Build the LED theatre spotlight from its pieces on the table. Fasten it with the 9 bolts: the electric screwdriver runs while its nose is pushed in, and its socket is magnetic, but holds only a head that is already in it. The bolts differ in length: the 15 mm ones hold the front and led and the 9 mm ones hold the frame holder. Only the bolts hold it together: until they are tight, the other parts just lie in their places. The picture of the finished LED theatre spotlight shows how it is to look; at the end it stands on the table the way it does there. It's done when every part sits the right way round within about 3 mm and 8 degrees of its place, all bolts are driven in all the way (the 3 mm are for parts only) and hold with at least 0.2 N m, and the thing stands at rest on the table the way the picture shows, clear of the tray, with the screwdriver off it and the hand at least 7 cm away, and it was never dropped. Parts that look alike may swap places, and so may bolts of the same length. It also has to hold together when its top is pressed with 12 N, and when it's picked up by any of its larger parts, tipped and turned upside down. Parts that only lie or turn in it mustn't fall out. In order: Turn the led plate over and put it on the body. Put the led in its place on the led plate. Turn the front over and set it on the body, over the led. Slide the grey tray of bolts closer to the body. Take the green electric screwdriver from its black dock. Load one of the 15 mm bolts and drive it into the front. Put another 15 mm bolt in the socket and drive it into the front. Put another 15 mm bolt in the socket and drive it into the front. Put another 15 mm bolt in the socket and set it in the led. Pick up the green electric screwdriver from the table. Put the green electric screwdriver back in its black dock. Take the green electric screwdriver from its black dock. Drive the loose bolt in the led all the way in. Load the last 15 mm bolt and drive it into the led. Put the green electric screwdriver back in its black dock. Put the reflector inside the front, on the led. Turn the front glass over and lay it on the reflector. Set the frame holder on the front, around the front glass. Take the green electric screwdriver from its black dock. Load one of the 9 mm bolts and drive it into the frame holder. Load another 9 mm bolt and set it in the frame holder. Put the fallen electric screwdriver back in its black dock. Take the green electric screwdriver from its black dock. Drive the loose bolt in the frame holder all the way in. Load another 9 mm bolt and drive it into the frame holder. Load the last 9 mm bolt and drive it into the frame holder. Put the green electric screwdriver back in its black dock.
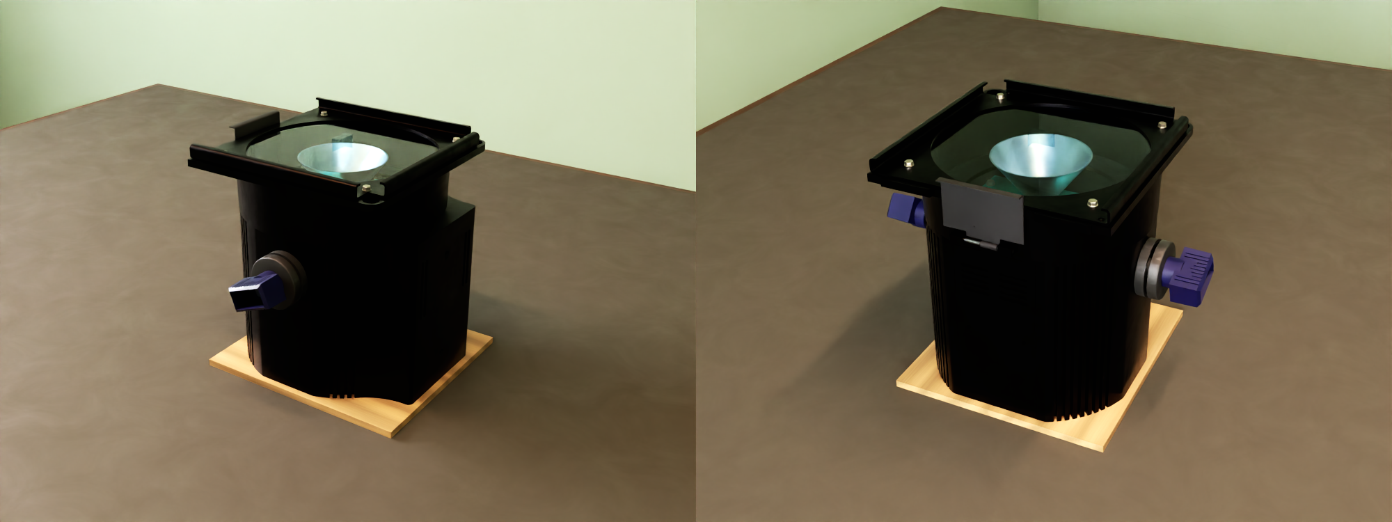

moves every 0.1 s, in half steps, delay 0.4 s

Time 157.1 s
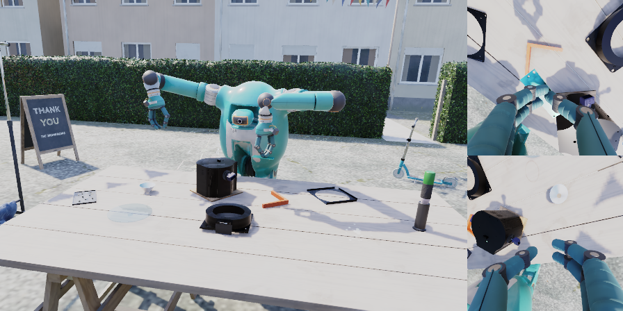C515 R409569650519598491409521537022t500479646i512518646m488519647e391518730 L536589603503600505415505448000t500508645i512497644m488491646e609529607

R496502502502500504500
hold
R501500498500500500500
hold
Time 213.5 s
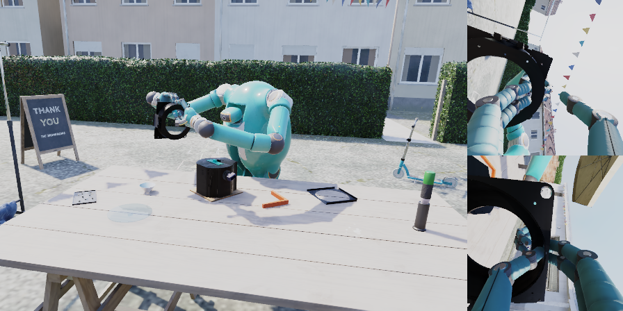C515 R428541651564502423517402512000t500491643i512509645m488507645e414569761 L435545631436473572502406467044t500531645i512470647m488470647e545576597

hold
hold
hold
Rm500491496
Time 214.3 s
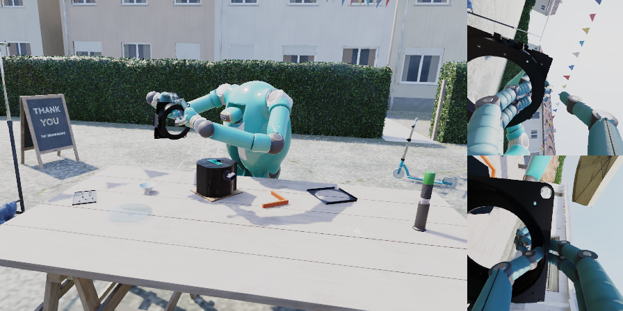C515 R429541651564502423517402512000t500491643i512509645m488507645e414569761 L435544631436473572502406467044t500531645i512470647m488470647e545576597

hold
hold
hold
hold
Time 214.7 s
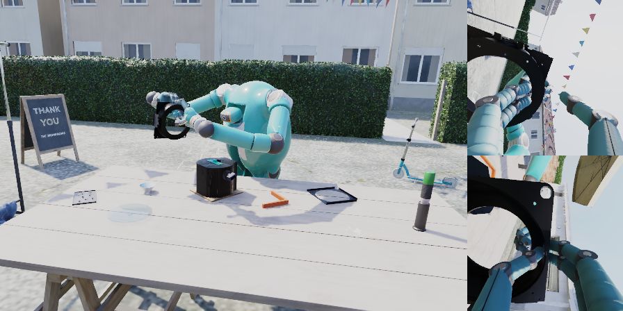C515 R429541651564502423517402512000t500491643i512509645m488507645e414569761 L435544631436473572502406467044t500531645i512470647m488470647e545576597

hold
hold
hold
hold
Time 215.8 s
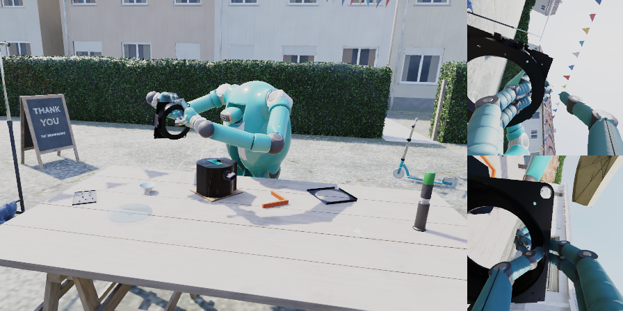C515 R429541651564502423517402512000t500491643i512509645m488507645e414569761 L435544631436473572502406467044t500531645i512470647m488470647e545576597

hold
hold
hold
hold
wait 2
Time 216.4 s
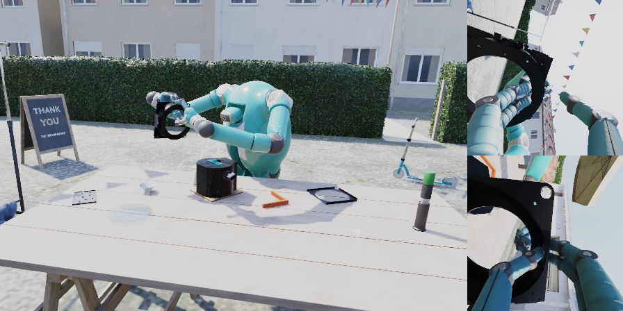C515 R429541651564502423517402512000t500491643i512509645m488507645e414569761 L435544631436473572502406467044t500531645i512470647m488470647e545576597

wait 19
R500500500 L503500500498500499500
R495510507500498500500 L513502492496500492500
R489524516501498498500 L524508483491502484500
R478544531500496497500 L545514470482502470500
R468562543501494496500 L563518459474502457500
R463570550502492497500e511522527 L573518451471500451500
R462570551502492497500 L573520448471498451500
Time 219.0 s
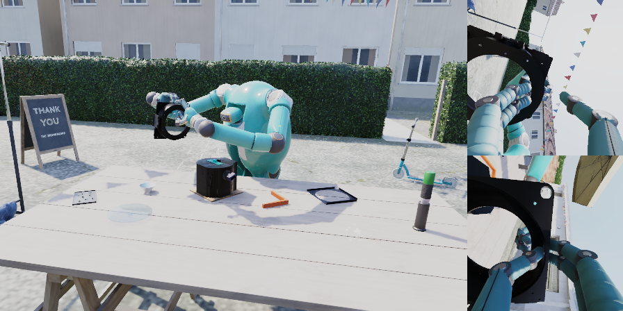C515 R428542652564502423517402512000t500491643i512509645m488507645e414569762 L436545631436476573500405469044t500531645i512470647m488470647e546574596

R461572553502492497500 L570520449469496449500
R462574554501492496500 L569520450469496449500
R462574554501492496500m500491496 L569520450469494449500
R463576553502492497500e505508506 L569522450468492451500
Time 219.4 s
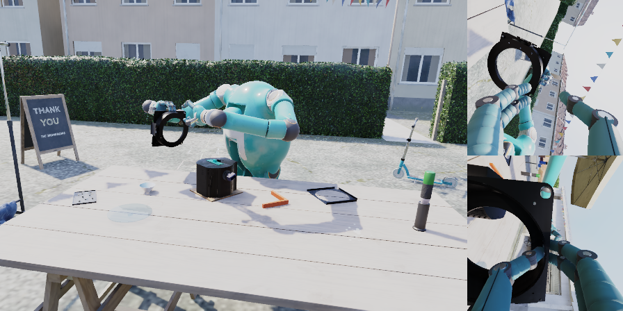C515 R422554660567501426514402511000t500491643i512509645m488507645e416575767 L448549622434507574472405485044t500531645i512470647m488470647e560555589

R463576550502492497500 L569522450467490453500
R462576547502492497500 L569524450467488453500
R467572540502494497500 L569522450467486453500
R476566532503494500500 L570522451466486454500
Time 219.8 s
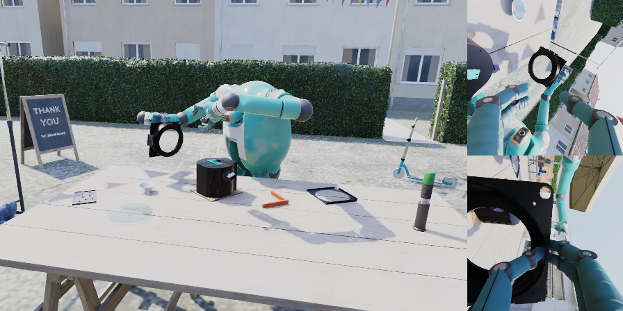C515 R413571672571499430510401511000t500491643i512508645m488507645e419580770 L463555611441547566439421503044t500531645i512470647m488470647e571535587

R487552518 L570522451463484455500
R497534508 L570522451462484457500
R502516501500500500500 L569524450463484459500
R501504498 L562524453463484462500
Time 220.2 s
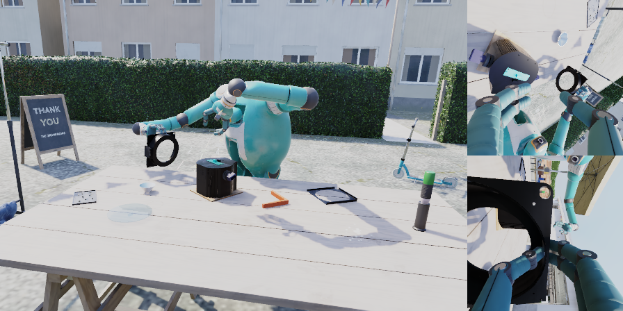C515 R405588683575498433506401510000t500491643i512508645m488507645e420581767 L479561600459579545415449512044t500531645i512470647m488470647e575524589

L548520463470486469500
L530512477479490481500e497492500
R500498500e496494502 L515506489490496490500
hold
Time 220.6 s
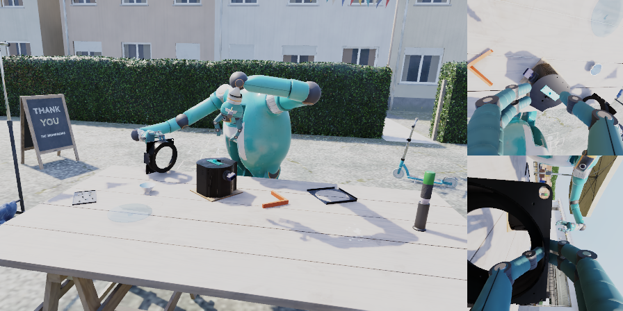C515 R403596685576498435506401509000t500491643i512508645m488507645e420581764 L495566588484597517402482510044t500531645i512470647m488470647e577520591

Rt500518490 L500498500498500499500
hold
hold
hold
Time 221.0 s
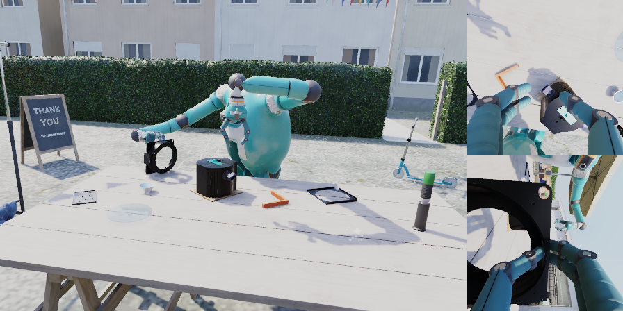C515 R404597685576498435506401509000t500491643i512508645m488507645e420582764 L503570582499600501400499503044t500531645i512470647m488470647e577518591

hold
hold
hold
hold
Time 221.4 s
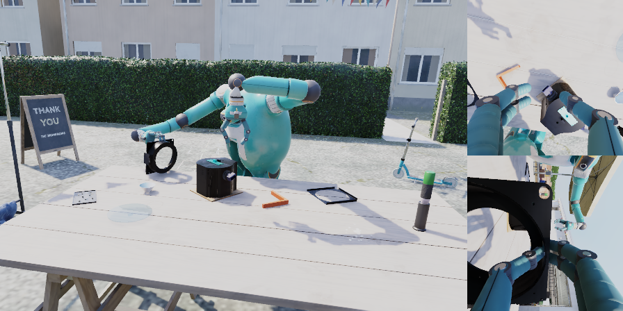C515 R403597685576498435506401509000t500491643i512508645m488507645e420581764 L503570582500600500400500503044t500531645i512470647m488470647e577518591

R501502498
R505508496502500504500
R510512492506500509500
R516514487509500511500
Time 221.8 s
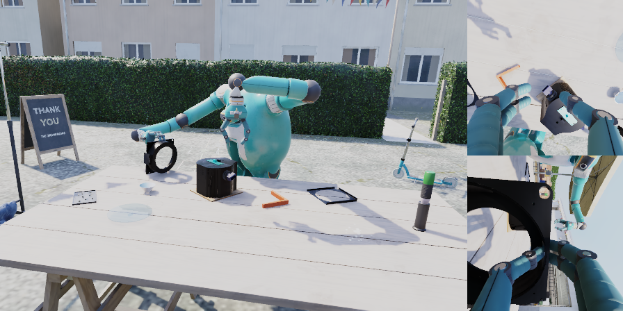C515 R403596685576498435506401509000t500491643i512508645m488507645e420581764 L503569582500600500400500503044t500531645i512470647m488470647e577518591

R526510477513500516500
R537506467518500523500
R544504465524500529500
R545506463525500530500m500490495
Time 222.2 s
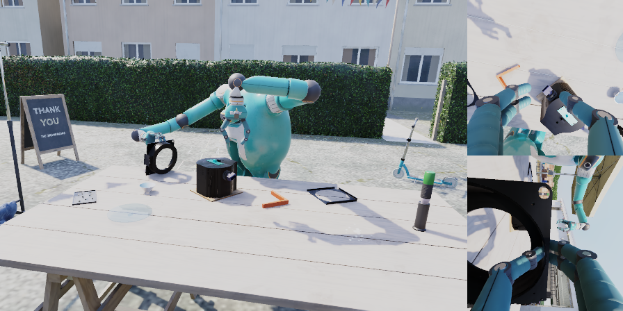C515 R404598684576502435509401507000t500491643i512508645m488507645e420581764 L503569582500600500400500503044t500531645i512470647m488470647e577518591

R545510463525500530500t500517491
R542514464525500530500e485472504
R541518465524500532500
R543522466526500533500m500489495
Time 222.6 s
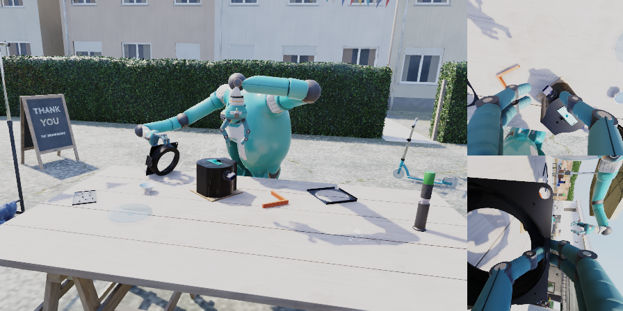C515 R412600678574523437525403494000t500492642i512509645m488508645e420580769 L503569582500600500400500503044t500531645i512470647m488470647e577518591

R543528466525502530500i500484492 L500500500
R539530469525502530500t500516491
R539532469524500532500
R538534470524500532500
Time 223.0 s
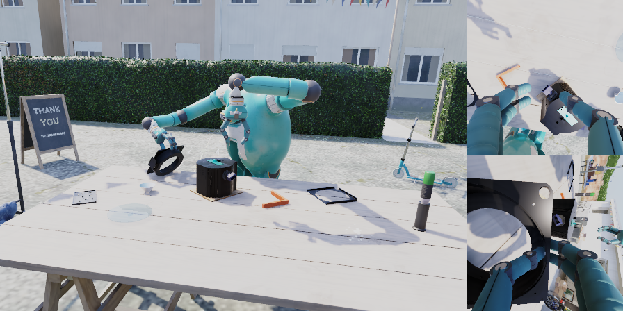C515 R421604670565551444546414476000t500492642i512509646m488508645e417575770 L503569582500600500400500503044t500531645i512470647m488470647e577518591

R535536471525500530500
R529538472525500530500
R527542472525500530500
R524544476525500530500
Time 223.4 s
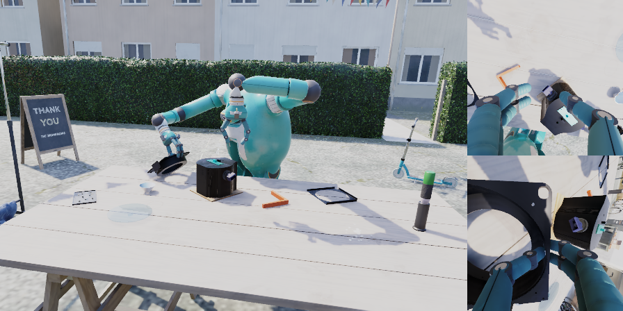C515 R430612663550574456564434461000t500493642i512509646m488508646e414570762 L503570582500600500400500503044t500531645i512470647m488470647e577518591

R523540482522500528500
R516534487517500524500
R513530492515500520500
R510528492515500517500
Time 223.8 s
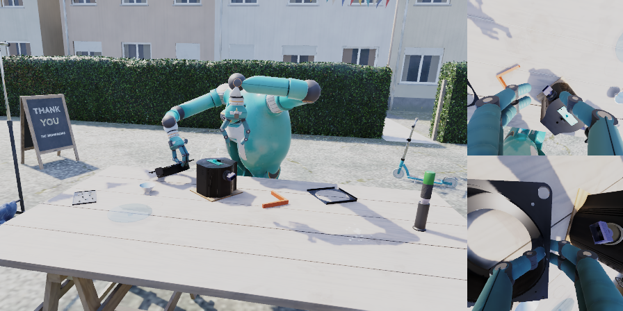C515 R437621658531591472576458450000t500492642i512509645m488508646e414567748 L503569582500600500400500503044t500531645i512470647m488470647e577518591

R509526494511500515500
R508524496511500512500
R505516496509498508500m500488494
R502504497
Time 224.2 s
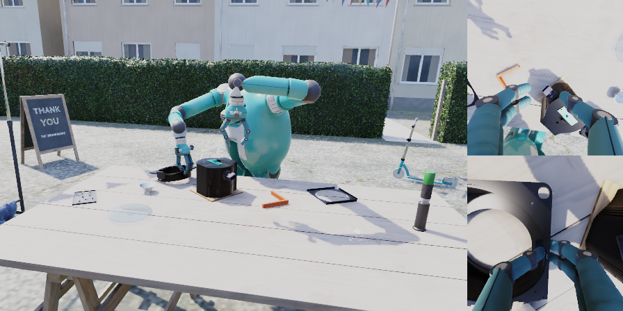C515 R440630655514598486582480446000t500492642i512509645m488508646e418566736 L503569582500600500400500503044t500531645i512470647m488470647e577518591

hold
R500502500500500500500m500489495
hold
hold
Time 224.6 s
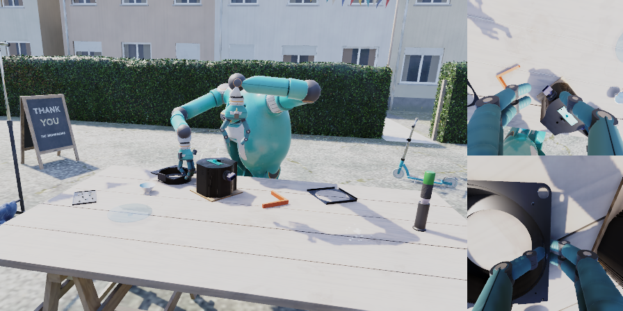C515 R441635654505600494583493445000t500492642i512509645m488508645e421566729 L503569582500600500400500503044t500531645i512470647m488470647e577518591

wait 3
R500500500t500512493i500488494m500491496
Rt500504498i500496498m500497499
Rt500499500i500501500m500501500
Rt500498500i500502500m500502500
Rt500497500i500503500m500503500
Rt500496500i500504500m500504500
Rt500488502i500510501m500511501
Rt500490502
Rt500492502m500508501
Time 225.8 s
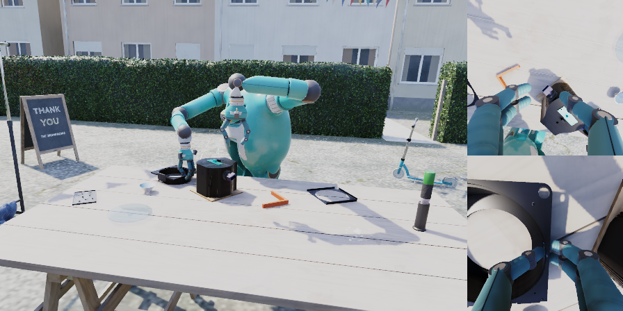C515 R441635654504600494583493445003t500490643i512511646m488510646e421566729 L503569582500600500400500503044t500531645i512470647m488470647e577518591

Rt500496501i500503500
R500498500
R500488500i500501500
R500474500m500501500
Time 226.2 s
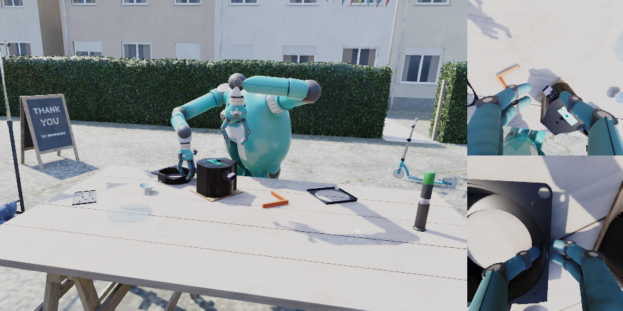C515 R441635654504600494583493445020t500481644i512519646m488518646e421566729 L503569582500600500400500503044t500531645i512470647m488470647e577518591

R500462500
R500454500
R500458500e490472498
R500470500
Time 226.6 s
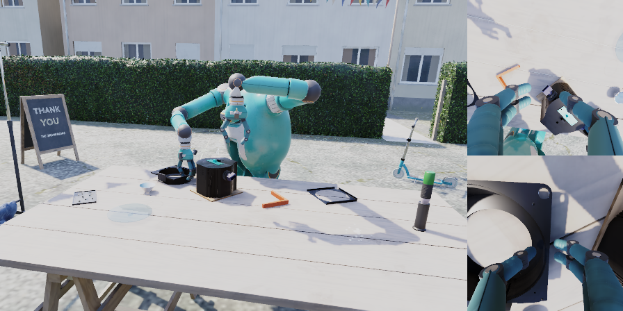C515 R441634654504600494583493445027t500477645i512522647m488522647e421566729 L503569582500600500400500503044t500531645i512470647m488470647e577518591

R498484499
R500494500
hold
hold
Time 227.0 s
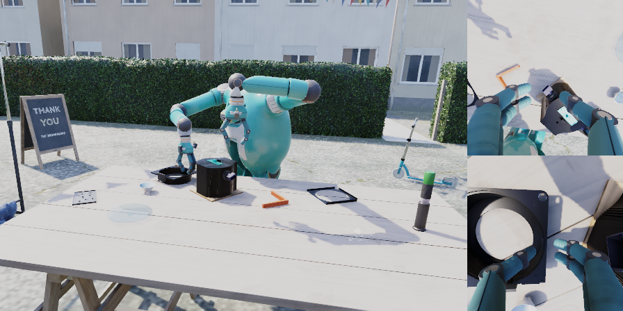C515 R441625654504600494583493445028t500477645i512522647m488522647e419561729 L503569582500600500400500503044t500531645i512470647m488470647e577518591

hold
hold
hold
hold
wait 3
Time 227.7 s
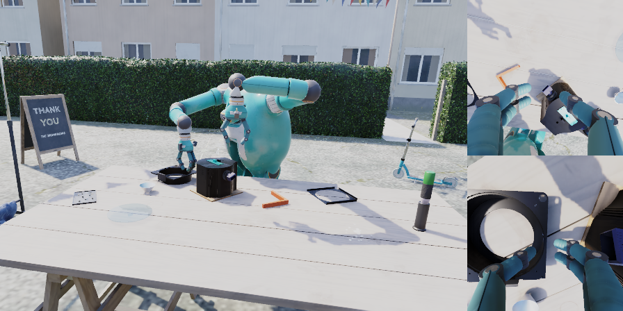C515 R441623654504600494583493445028t500477645i512522647m488522647e419560729 L503569582500600500400500503044t500531645i512470647m488470647e577518591

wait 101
R500492500t500496500i500504500m500504500 L495502507500502500500i500501500m500501500
R501476498 L485506519500504500500t500494499i500505499m500505499
R501454498502502501500m500503500 L468512536500508500500t500486497i500511498m500511498
R501426498503504502500 L450520558500514500500t500478493i500517495m500517495
R495418504503504502500 L438526571500518500500t500482494i500515496m500515496
R480438515 L434530578500518500500t500509503i500494502m500494502
R461472529503502502500 L431530581500520500500
R444508546503504502500 L431526581502520501500
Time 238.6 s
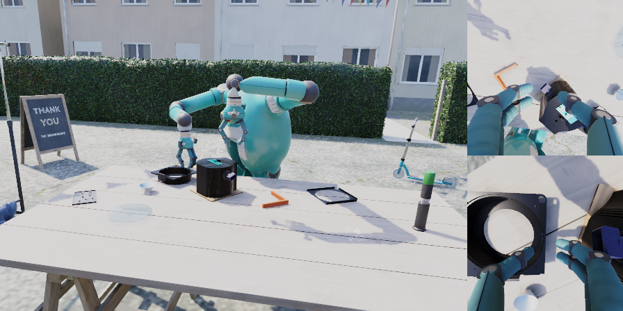C515 R442618654504600495583494445035t500474645i512525647m488526647e418557728 L499571586500600500400500507034t500526644i512475646m488475646e574519590

R430532556503504502500 L434526578502520501500e416518502
R423542558503504502500 L435526576500518500500
R421542557 L435526576500518500500
R421544557502502501500 L436528577500520500500
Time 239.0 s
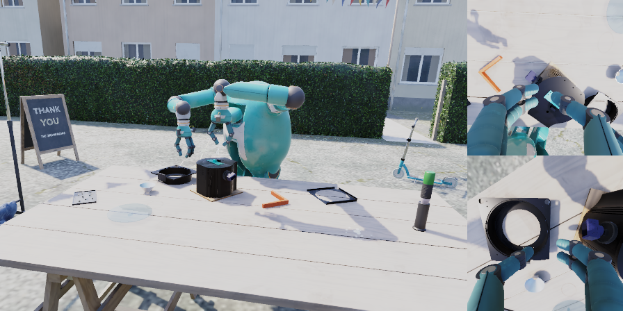C515 R439605656502600496582496443035t500473645i512526647m488526647e415550731 L487576600500600500402500519018t500517643i512482645m488482645e558525587

R426544553503504502500 L435530579502520501500
R441544547 L434530578500518503500
R460540533 L432530577499518502500
R481538516 L432528577500520500500
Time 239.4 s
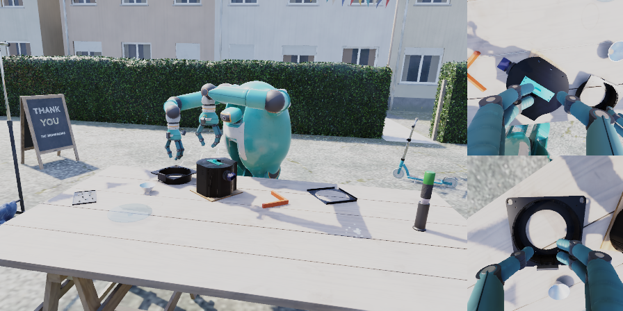C515 R423612667501600498580498441035t500473645i512526647m488526647e411553744 L472582617500600500405500533035t500527645i512475647m488474647e538530589

R496528502e503506500 L436532575502520501500
R503514500 L442546569502520501500
L453560557499516502500
L469574537499510502500
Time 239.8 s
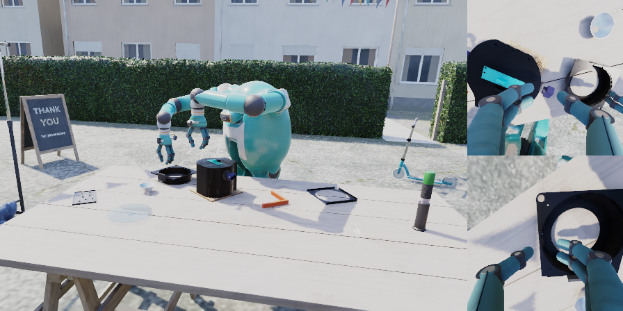C515 R408623679500600500579500439035t500473645i512526647m488526647e410556753 L456589637500600500412500548035t500527645i512475647m488474647e518535596

L485578519502506501500
L495576504
L501572498
L501570496499500502500
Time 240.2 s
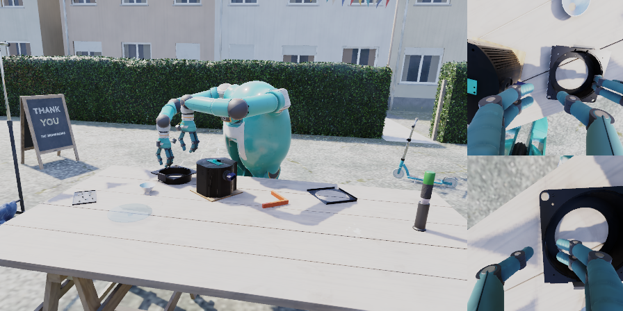C515 R408626679500600500579500439035t500473645i512526647m488526647e410557753 L443599652500600500420500560035t500527645i512475647m488474647e503541607

L501562498
L500546500
L499528502
hold
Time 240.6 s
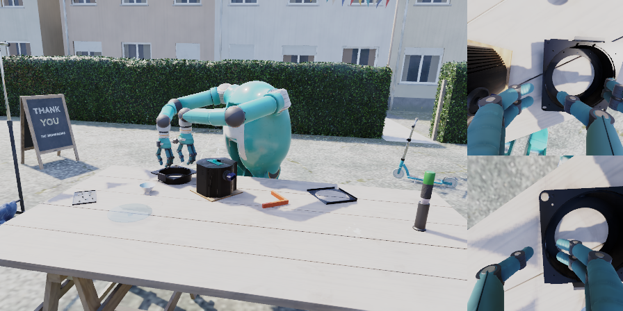C515 R408626679500600500579500439035t500473645i512526647m488526647e410557753 L441616654500600501421500562035t500527645i512475647m488474647e502550610

L500502500
hold
hold
hold
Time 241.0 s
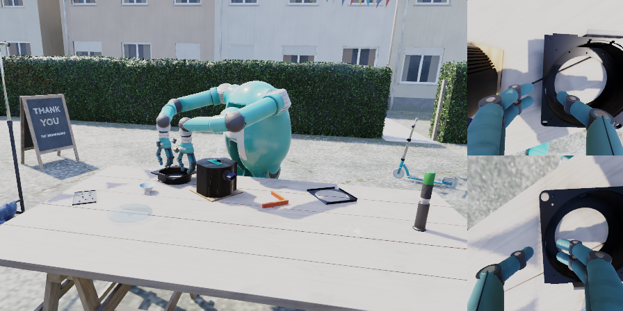C515 R408626679500600500579500439035t500473645i512526647m488526647e410557753 L441626654500600500421500562035t500527645i512475647m488474647e502555611

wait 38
L500502500
R500508500 L500510500
R499520502 L500520500
R499528502 L500528500
R499530502 L502530501
R500530500 L500528500
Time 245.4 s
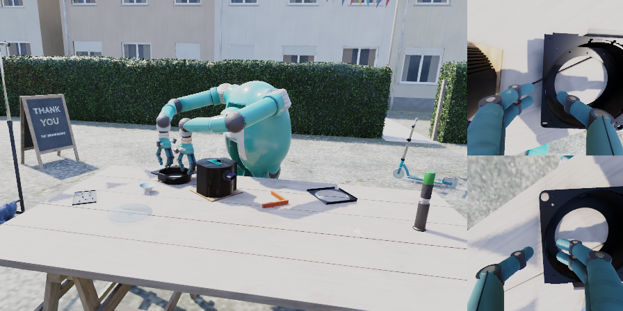C515 R408626679500600500579500439035t500473645i512526647m488526647e410557753 L441626654500600500421500562035t500527645i512475647m488474647e502556611

R501526498 L498524499
R501516498 L500516500
hold
hold
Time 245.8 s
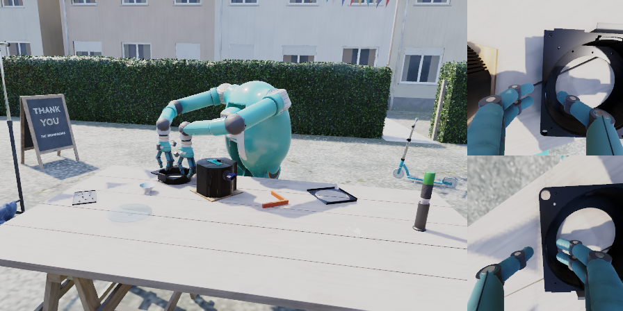C515 R408632680500600500579500439035t500473645i512526647m488526647e411560753 L442632654500600500421500562035t500527645i512475647m488474647e502559612

Rt500502500i500497500m500497500 Lt500498500i500502500m500502500
Rt500510500i500489500m500489500 Lt500490500i500510500m500511500
Rt500503499i500498499m500497499 Lt500497500i500502500m500502500
Rt500508498i500493498m500493498 Lt500492498i500507498m500507498
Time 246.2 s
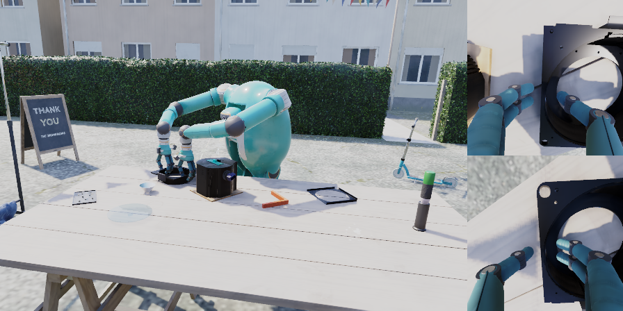C515 R408635680500600500579500439035t500473645i512526647m488526647e412562753 L441635654500600500421500562035t500527645i512475647m488474647e502560613

Rt500514495i500489496m500489496 Lt500486495i500512496m500511496
Rt500516495i500487497m500487497 Lt500484494i500513496m500513496
Rt500511496m500491497
Rt500508498i500494499m500493499 Lt500493498i500506499m500506499
Rt500506498m500496499 Lt500495499i500506499m500505499
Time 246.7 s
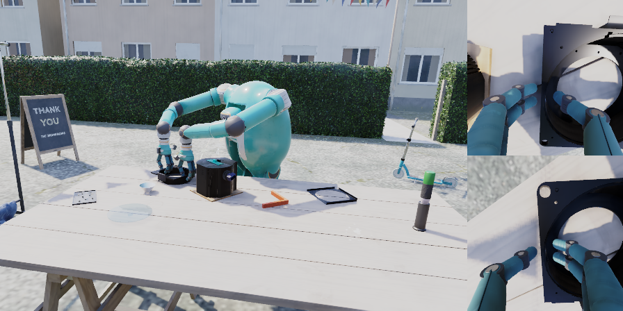C515 R408635680500600500579500439023t500479644i512520646m488520646e412562753 L441635654500600500421500562024t500521645i512480646m488480646e502560613

Rt500507498i500495499m500495499 Lt500494499i500507499m500506499
Rt500509496i500494498m500494498 Li500507498m500507498
Lt500493497i500508497
Rt500510496i500493498m500493498 Lt500492497i500509497m500508498
hold
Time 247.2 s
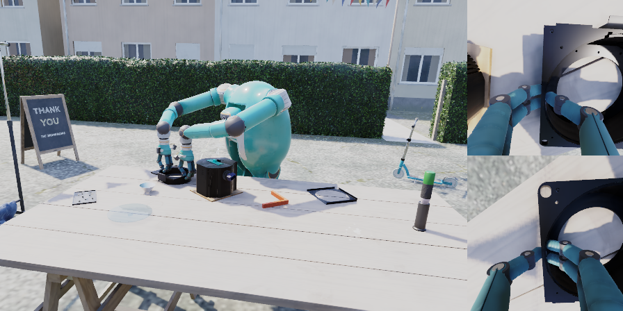C515 R408635680500600500579500439002t500490642i512509644m488509644e412561753 L441635654500600500421500562001t500508641i512490644m488490644e502560613

hold
Rt500511496 Lt500491496m500508497
Rt500511495i500493497 Li500510497m500509497
Rm500493497
Li500510496
hold
Rt500511495
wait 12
Rt500512495m500493498
hold
hold
Rm500493497
hold
hold
hold
hold
hold
hold
hold
Lm500509496
hold
hold
Rt500512494
hold
R500496500 L499496502
R500486500 L499486502
R500462500502502501500 L499462502
R502434501 L499434502500502500500
R503412502500504500500i500492497m500492497 L498412499500504500500t500490496
R503398502500506500500 L498400496502506501500
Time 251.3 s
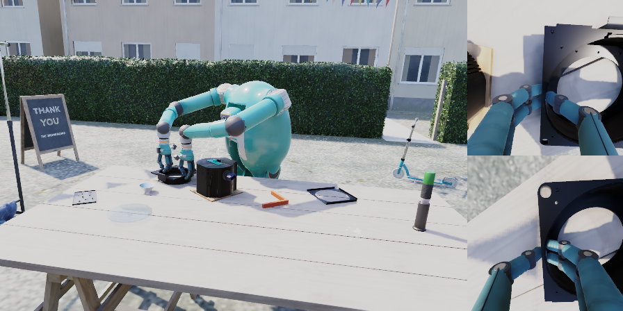C515 R408635680500600500579500439001t500490643i512509645m488509645e412561753 L442635654500600500421500562000t500508643i512491645m488491645e502560613

R503392502501506498500 L497392493502506501500
R504392501501506498500t500513494e490442500 L500388493501506498500
R515400493501506498500 L510394485500506497500
R531408480500506500500m500491496 L523402474498506499500t500489495i500511495
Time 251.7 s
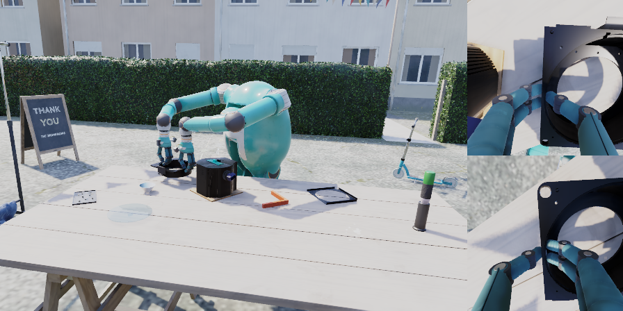C515 R408622680499600500578501438001t500490643i512509645m488509645e410555754 L441622654500600500422500563000t500508643i512491645m488491645e502553611

R554434464500504500500t500512494i500491497 L543428459500506500500
R573460451500504500500 L562454446
R586482443501506498500 L576482436501504498500m500510496
R591490439500506500500 L580496431501506498500
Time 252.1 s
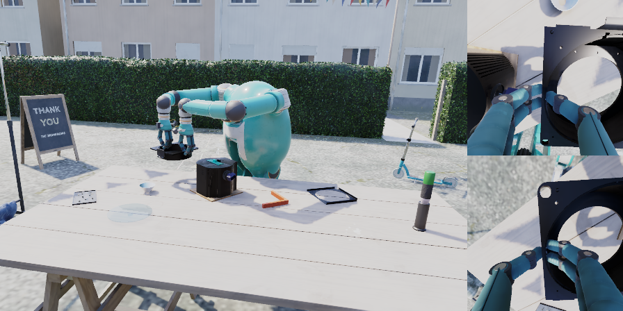C515 R409599680500600500575500434001t500491643i512509645m488509646e408544754 L442599652500600500425500566000t500508643i512491645m488491645e502541607

R589496438500506500500 L581502430500506500500
R588496437500506500500m500492497 L581502430500506500500
R589494435500504500500e538490417 L582500431501506498500
R589496435500504500500 L583498433501506498500
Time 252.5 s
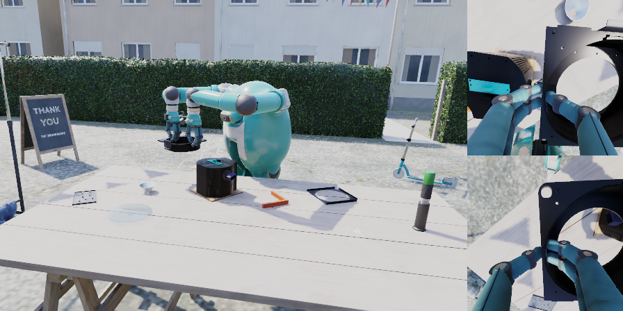C515 R424589670500600500573500431001t500490644i512509645m488509645e409540743 L454588640500600500428500569000t500508643i512491645m488491645e516534598

R590498434500506500500 L583498433500506500500
R592502435500506500500 L581500432500506500500
R582506442500504500500 L571506440
R562514453498504499500 L556512454500504500500
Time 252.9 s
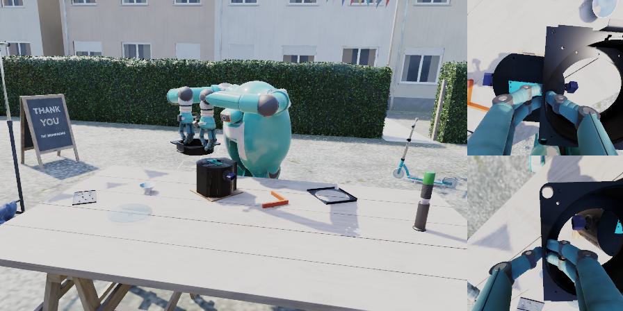C515 R443588656499600500570501428001t500490644i512509646m488508645e416539725 L472588625500600500431500572000t500508643i512491645m488491645e537533589

R534520472m500493497 L533520474
R511522491t500514493 L510524492
R498516499 L499518502
R497506500
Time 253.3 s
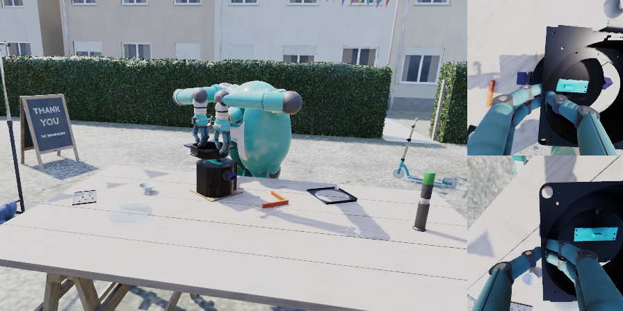C515 R462589643499600501567502426001t500490644i512509645m488508645e428539708 L489588611500600500433500575000t500508643i512491645m488490646e560529587

L499502502
hold
hold
hold
